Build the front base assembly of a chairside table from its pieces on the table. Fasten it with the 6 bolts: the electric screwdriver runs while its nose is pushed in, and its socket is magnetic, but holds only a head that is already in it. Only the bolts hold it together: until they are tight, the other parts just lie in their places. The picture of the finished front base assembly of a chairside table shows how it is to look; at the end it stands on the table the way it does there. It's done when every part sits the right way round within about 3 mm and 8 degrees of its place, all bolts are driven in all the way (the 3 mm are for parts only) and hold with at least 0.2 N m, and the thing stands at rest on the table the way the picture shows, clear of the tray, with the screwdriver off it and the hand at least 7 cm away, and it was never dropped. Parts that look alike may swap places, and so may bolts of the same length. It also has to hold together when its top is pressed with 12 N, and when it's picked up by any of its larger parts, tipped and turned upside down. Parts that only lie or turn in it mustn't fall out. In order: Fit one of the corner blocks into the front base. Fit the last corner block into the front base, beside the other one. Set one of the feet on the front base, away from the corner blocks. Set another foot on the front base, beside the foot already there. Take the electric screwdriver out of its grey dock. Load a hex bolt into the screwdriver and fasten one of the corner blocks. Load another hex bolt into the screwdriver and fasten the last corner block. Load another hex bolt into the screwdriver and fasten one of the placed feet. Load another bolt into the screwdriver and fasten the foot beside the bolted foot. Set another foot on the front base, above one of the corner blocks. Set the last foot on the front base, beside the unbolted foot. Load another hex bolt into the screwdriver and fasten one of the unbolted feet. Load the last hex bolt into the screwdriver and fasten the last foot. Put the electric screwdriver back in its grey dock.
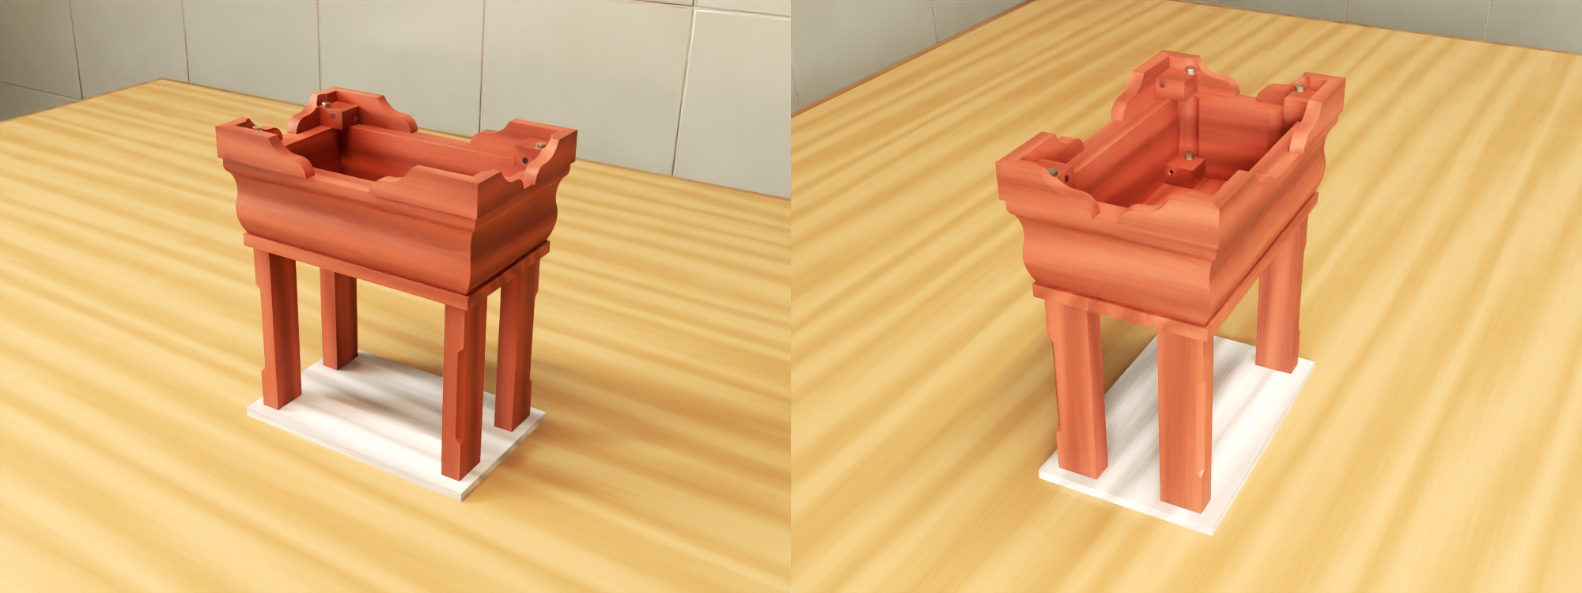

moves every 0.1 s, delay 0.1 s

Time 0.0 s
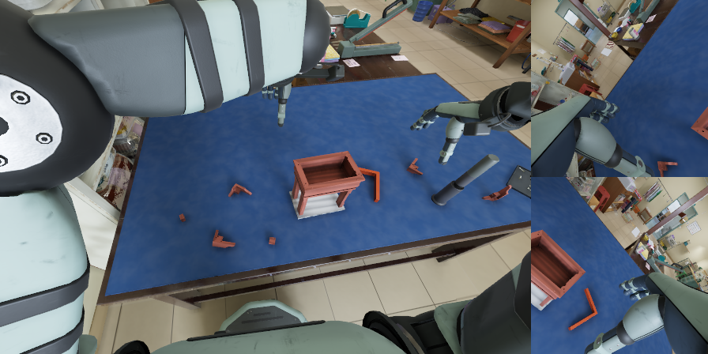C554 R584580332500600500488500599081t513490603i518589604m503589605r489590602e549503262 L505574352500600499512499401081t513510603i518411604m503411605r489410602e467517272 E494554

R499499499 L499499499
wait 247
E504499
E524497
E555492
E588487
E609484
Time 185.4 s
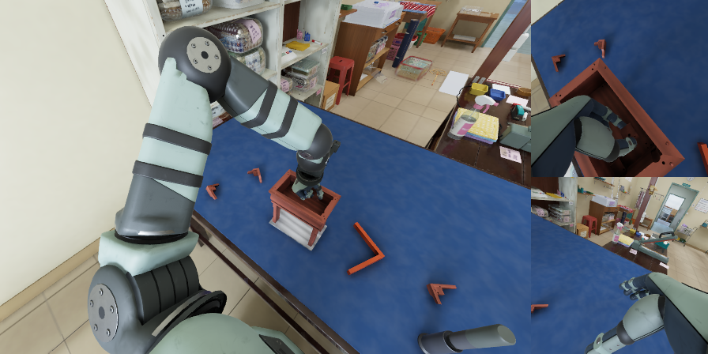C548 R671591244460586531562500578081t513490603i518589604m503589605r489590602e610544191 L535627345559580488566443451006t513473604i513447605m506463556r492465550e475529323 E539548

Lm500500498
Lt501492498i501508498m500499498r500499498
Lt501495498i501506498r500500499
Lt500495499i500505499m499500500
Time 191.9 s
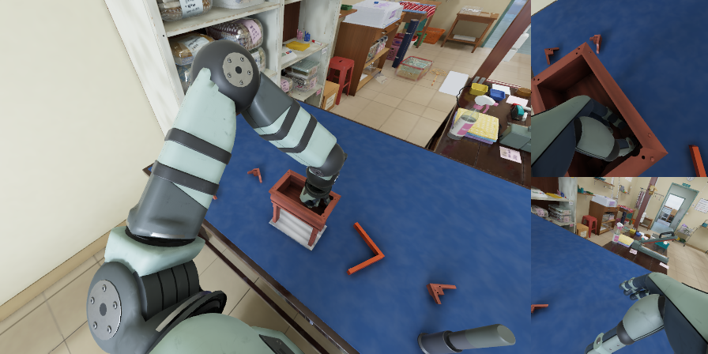C548 R671591244460586531562500578081t513490603i518589604m503589605r489590602e610544191 L542634344561579495567445451007t513474605i513446606m505464560r492466553e484532323 E539548

Lm500500501
Li500501500
Lt500497500i500503500
Lt501492498i501507498m500500499r500500499
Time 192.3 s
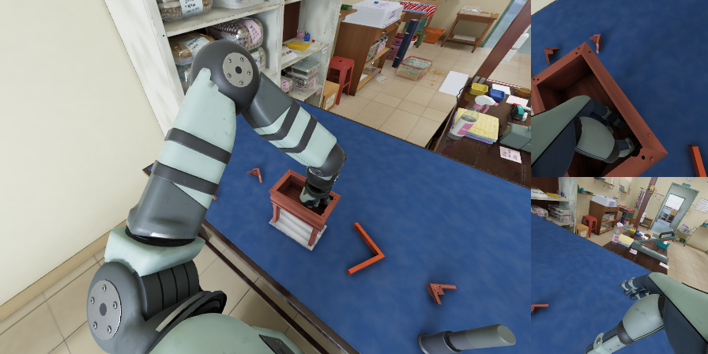C548 R671591244460586531562500578081t513490603i518589604m503589605r489590602e610544191 L542634343561579495567445451007t513475604i513446605m505464561r492466554e484532323 E539548

Lt501489497i502510497m500500497r500500498
Lt500492498i501507498
Lt500494499m500500497r500500498
Lt500495499i500505499m500500497r500500498
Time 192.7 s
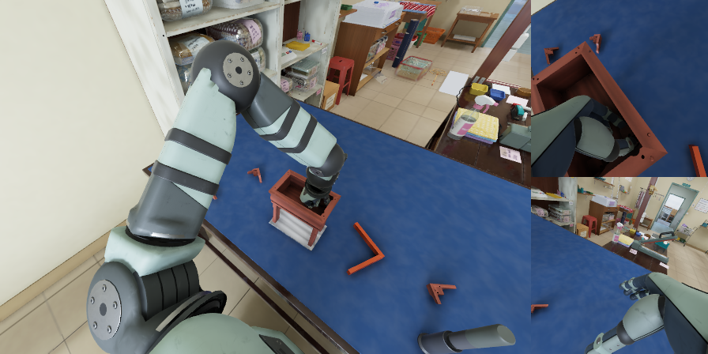C548 R671591244460586531562500578081t513490603i518589604m503589605r489590602e610544191 L542634343561579495567445451006t512474604i513447605m505464558r492466552e484532323 E539548

Li500504499r500499498
Lt500497499i500503499m500499500r500499499
Li500502499m500500501r500500501
Lt500498500m500500502
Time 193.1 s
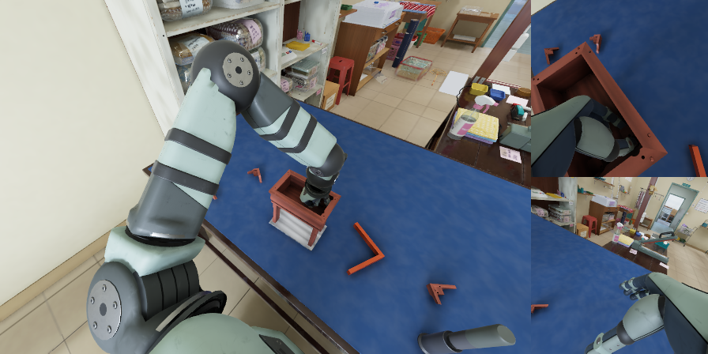C548 R671591244460586531562500578081t513490603i518589604m503589605r489590602e610544191 L542634343561579495567445451007t512474604i513446605m505463556r492465550e484532323 E539548

Li500502500m500500503r500500502
Lt501496499i501505499m500500502
Lt501495499m500499500
Lt501496499i501504499m500500499
